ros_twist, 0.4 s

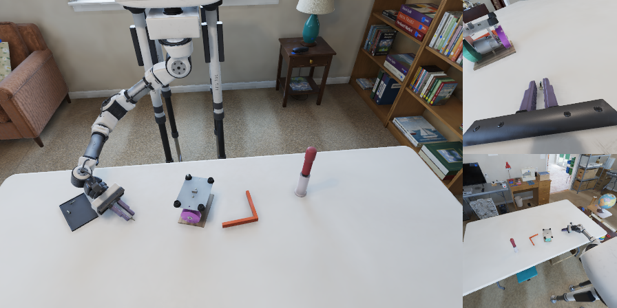R 757 -205 20, 51 73 -46, 82 -57 -1, 14. Base. Camera 1349 125 851, -72 6 -69, 9 100 -1

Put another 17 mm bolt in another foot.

twist: {linear: {x: 0.000, y: 0.003, z: -0.006}, angular: {x: 0.00, y: 0.00, z: 0.00}}
gripper: {position: 0.014}
cmd_vel: {linear: {x: 0.000, y: 0.000}, angular: {z: 0.000}}
